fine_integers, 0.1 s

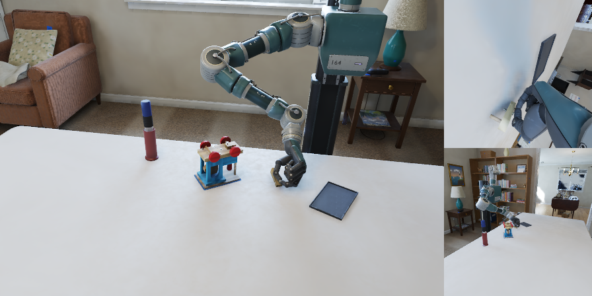R 507 -197 20, 64 -59 -49, 48 81 -33, 0, tips 18 41 106, 19 53 108, 7 45 63, -10 43 56, -22 41 51. Base. Camera 1397 -248 662, -85 -12 -51, -15 99 1
50694,-19673,1993,3745,21308,-6765,0,1775,4053,10603,1910,5296,10771,664,4513,6285,-1009,4323,5617,-2201,4149,5087,0,0,0

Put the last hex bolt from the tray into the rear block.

50654,-19760,1954,3622,21157,-6791,0,1795,4464,10356,1947,4893,10576,664,4518,6282,-1025,4339,5602,-2172,4149,5077,3,3,1
